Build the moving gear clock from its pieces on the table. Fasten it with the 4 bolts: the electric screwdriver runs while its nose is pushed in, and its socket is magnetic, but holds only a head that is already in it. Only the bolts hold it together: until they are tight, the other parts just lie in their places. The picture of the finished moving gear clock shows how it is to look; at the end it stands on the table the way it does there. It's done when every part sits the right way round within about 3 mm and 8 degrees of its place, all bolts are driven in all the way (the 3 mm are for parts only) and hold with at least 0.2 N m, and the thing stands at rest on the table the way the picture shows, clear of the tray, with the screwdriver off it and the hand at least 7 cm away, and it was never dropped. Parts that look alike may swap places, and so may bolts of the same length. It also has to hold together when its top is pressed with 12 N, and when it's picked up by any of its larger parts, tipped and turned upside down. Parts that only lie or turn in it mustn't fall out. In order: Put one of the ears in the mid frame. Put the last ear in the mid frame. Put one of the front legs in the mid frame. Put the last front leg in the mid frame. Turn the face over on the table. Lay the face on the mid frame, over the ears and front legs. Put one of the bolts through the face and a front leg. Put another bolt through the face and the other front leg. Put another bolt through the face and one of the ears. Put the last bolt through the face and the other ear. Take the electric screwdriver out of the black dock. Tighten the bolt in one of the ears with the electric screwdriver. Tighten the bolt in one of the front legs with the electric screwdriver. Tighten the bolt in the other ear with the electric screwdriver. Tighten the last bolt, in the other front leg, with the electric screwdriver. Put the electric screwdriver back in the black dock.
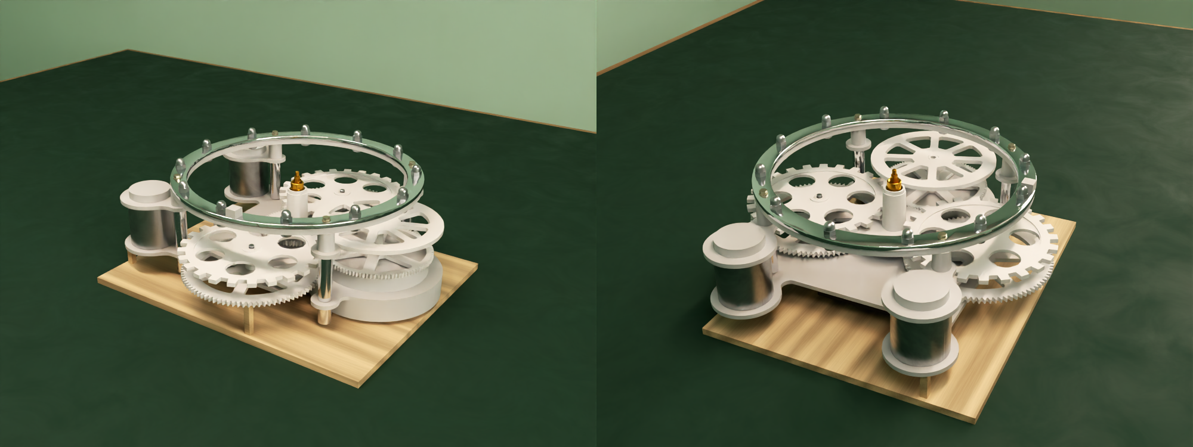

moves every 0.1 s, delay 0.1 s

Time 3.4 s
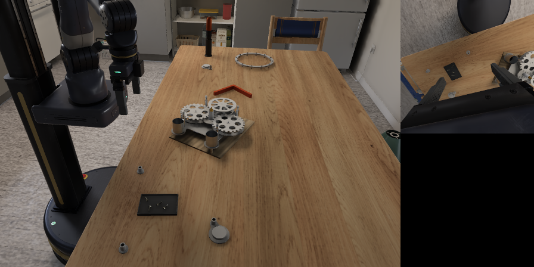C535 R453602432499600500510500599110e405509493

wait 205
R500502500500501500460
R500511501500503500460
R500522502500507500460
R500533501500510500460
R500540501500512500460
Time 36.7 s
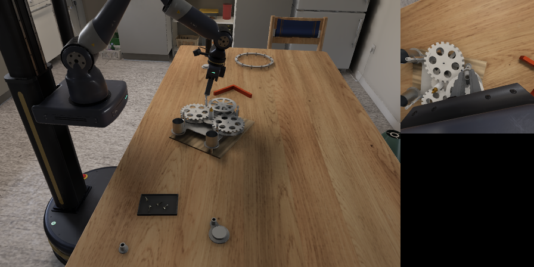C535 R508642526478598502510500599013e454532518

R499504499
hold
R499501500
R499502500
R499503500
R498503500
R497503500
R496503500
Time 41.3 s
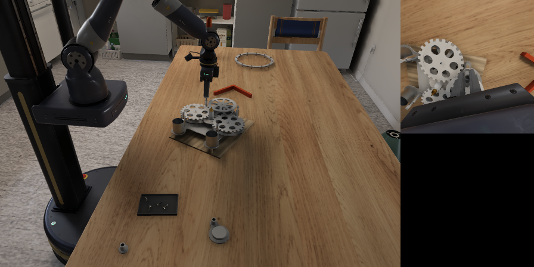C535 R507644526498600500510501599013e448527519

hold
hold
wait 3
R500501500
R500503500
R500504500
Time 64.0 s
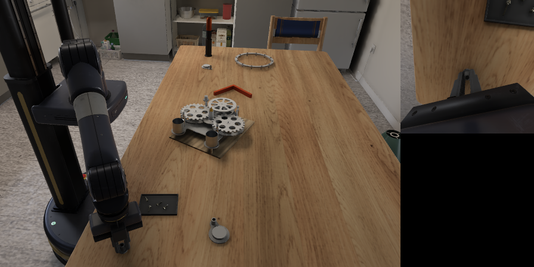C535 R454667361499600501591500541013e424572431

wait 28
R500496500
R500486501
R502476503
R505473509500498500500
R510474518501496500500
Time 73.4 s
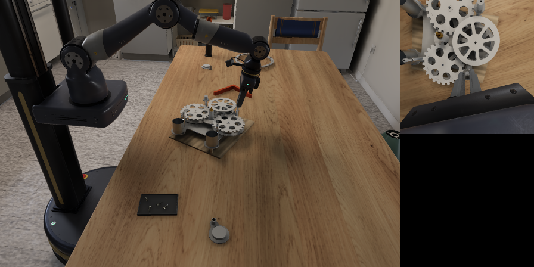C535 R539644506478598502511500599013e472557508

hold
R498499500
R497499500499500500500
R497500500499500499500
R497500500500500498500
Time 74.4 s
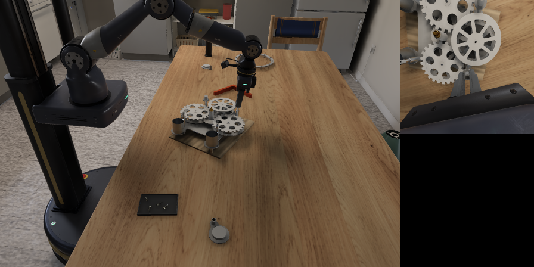C535 R538644506490599500511501599013e467549509

R499500500499500494500
hold
hold
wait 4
R499500500
R499502500
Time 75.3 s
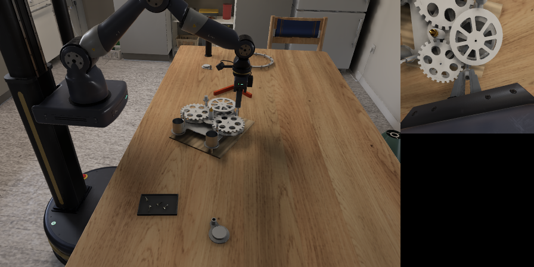C535 R538645506498600499511501599013e465545509

R499503500
R499504500
R499505500
R499505500
R499504500
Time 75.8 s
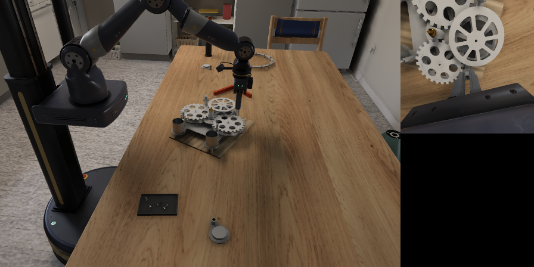C535 R538647506498600499511501599013e465546509

R499503500
R499502500
R499501500
R499501500
hold
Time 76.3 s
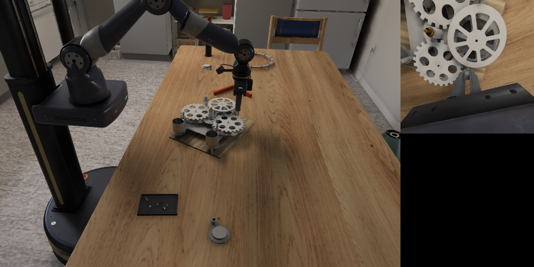C535 R538649506498600499511501599013e466547509

hold
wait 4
R499500500500500499514
R499500500500500499510
hold
hold
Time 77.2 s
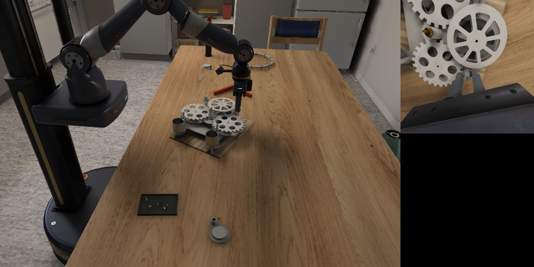C535 R538649506499600499511501599023e466546509

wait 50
R499495500
R499487499
R499480499
R499476499
R499476500
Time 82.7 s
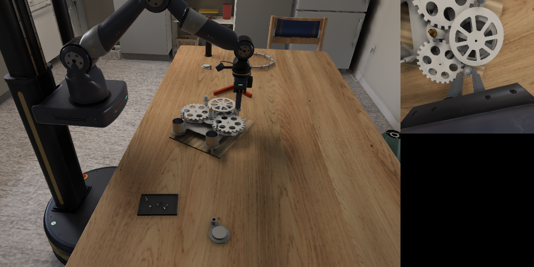C535 R538644506499600499511501599023e464544509

R499481500
R499487499
hold
hold
hold
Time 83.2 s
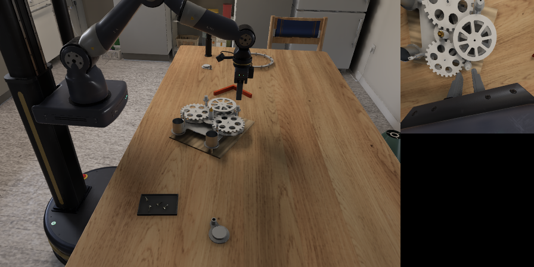C535 R538636506499600499511501599023e462541509

R499499500
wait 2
R499497500
R499491500e501493500
R499483500e501484500
R499477499e501477500
R499474499e501474500
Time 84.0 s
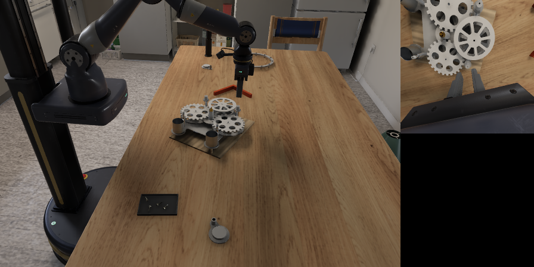C535 R538632506499600499511501599023e462537509

R499470500e501470500
R499468500e502467500
R499470500e503467500
R500474499e505469499
R500479499e506472499
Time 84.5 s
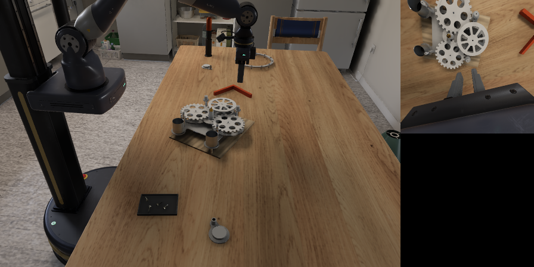C535 R538616506499600499511501599023e460523509

R499487499e506479499
Re505487500
R499499500
hold
hold
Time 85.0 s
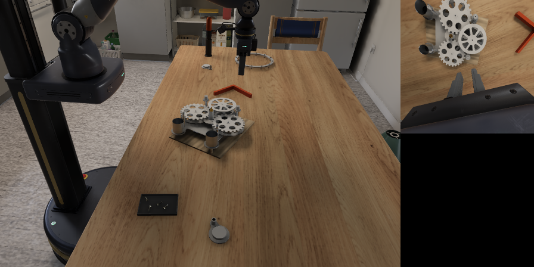C535 R538610506499600499511501599023e462515509

hold
hold
hold
B502501500
B510504500
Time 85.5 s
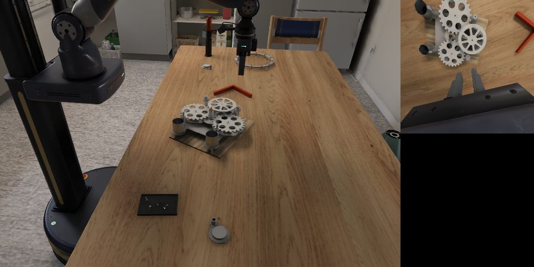C535 R538610506499600499511501599023e462515509

R499499500 B524508500
B538513500
B547517500
B552519500
B551518500
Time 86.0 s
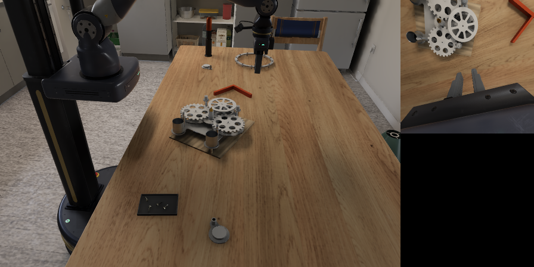C535 R557610510499600499511501599023e477515513

B546516499
B537513499
B524508500
hold
hold
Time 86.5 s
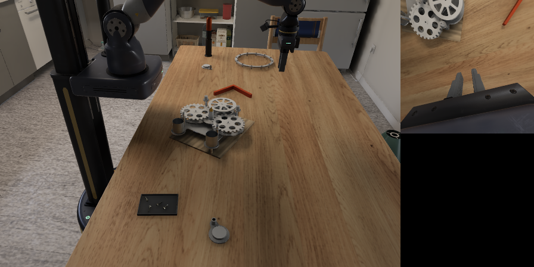C535 R578610515499600499511501599023e500515518

hold
hold
hold
hold
hold
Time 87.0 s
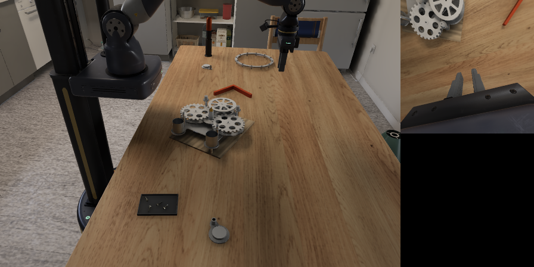C535 R577610515499600499511501599023e500515518

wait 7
R498500497500499500511
R493503489500496500500
R487506478500492500500
R482509468500487500500
R480511461500484500500
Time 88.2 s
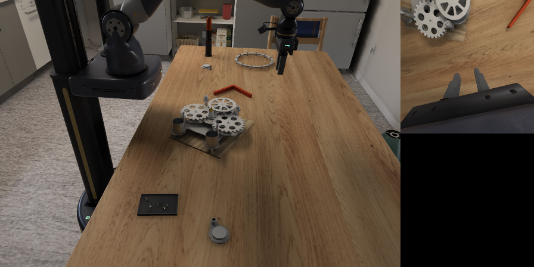C535 R574612510499600499504501600034e499514516

R478512457500483500500
R478512457500483500500
R478512458500483500500
R478513459500484500500
R478513459500484500500
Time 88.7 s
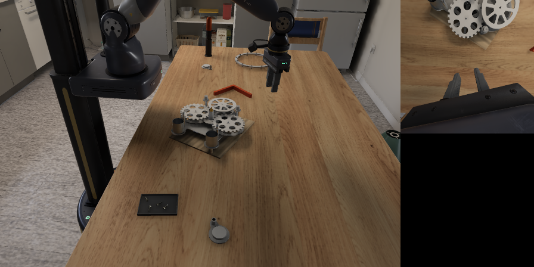C535 R563619487499600500473500596034e496512504

R477513458500483500500
R476513457500482500500
R477512457499483500500
R478511457499483500500
R479511458500483500500
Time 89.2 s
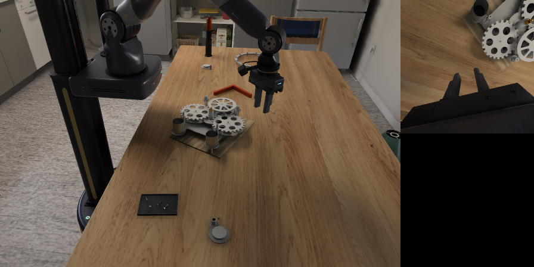C535 R552626464499600500444500583034e493514491

R478512458500483500500
R476513457500483500500
R476512456499483500500
R476513456499483500500
R477513457500482500500
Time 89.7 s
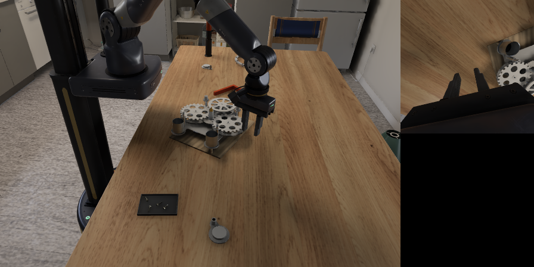C535 R540633440499600500420499560034e489519477

R477512458500483500500
R478512457499483500500
R479513457499483500500
R479514456500483500500
R479512457500483499500
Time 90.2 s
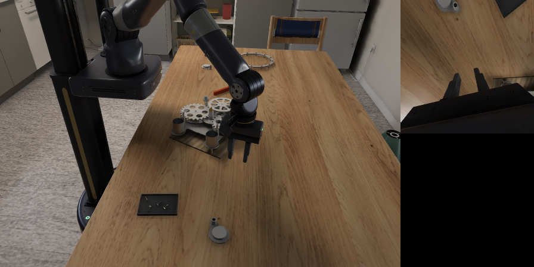C535 R529641416499600500405499531034e484528463

R479512457500483499500
R479512459499483500500
R478512460499483500500
R479512461499484500500
R483515468499487500500
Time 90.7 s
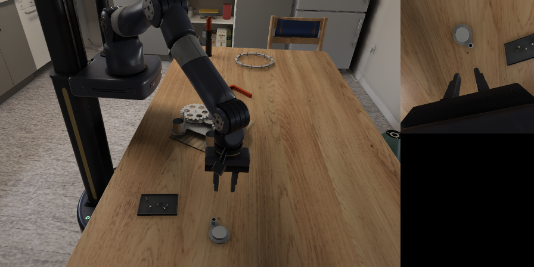C535 R518648392499600501400499499034e478543450

R487519478500491500500
R493520489500495500500
R498518497
R500509500
hold
